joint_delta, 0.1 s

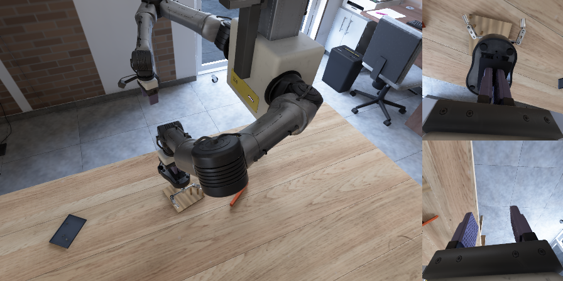R joints 110 55 -120 129 90 -73 59, 400 -241 1019, 0 0 -100, 21 -98 0, 58. L joints 105 29 -125 122 87 -60 13, 406 112 953, 0 0 -100, 97 22 0, 7. Torso joints 366. Base. Camera 521 666 1701, -28 -62 -73, -92 40 2

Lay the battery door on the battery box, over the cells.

R500500500499501500499500 L493500496499491503503493
